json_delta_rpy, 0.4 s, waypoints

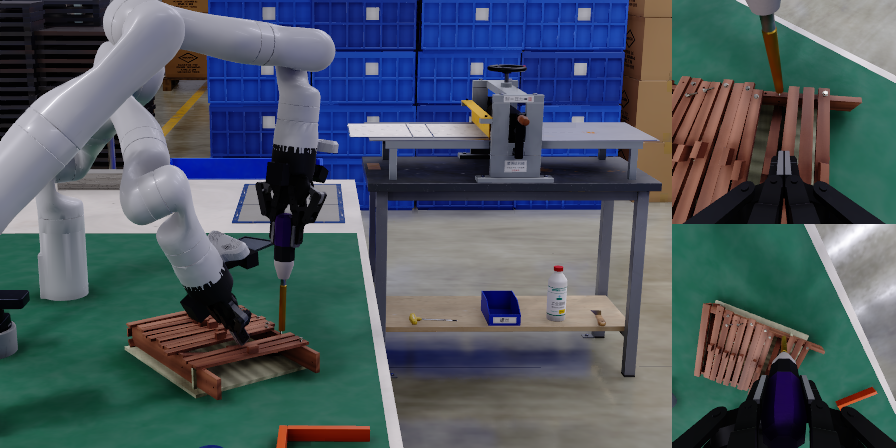R 534 -27 228, -10 -11 -99, 83 -56 -3, 34. L 454 -107 76, 35 40 -85, 67 -74 -8, 0. Camera 585 -1731 669, 2 97 -24, 100 -2 0

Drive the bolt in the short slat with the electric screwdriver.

{"right": {"position": {"x": -8.7, "y": -3.7, "z": -0.3}, "rotation": {"roll": 1.4, "pitch": -1.8, "yaw": 0.2}, "grip": 0.00}, "left": {"position": {"x": -0.8, "y": 1.4, "z": -10.9}, "rotation": {"roll": 0.5, "pitch": 0.7, "yaw": 0.3}}}
